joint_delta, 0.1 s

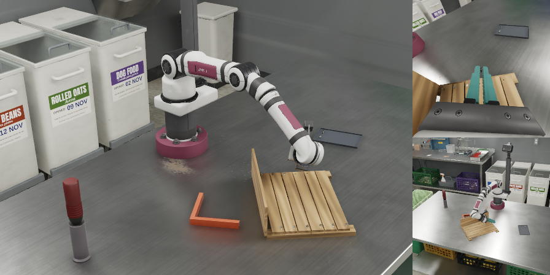R joints 8 76 49 -11 127 0, 405 82 65, -55 64 -54, 81 56 -18, 6. Camera 1293 -1259 952, -61 65 -45, 74 67 -3

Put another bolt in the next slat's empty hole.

R548524484519531417494
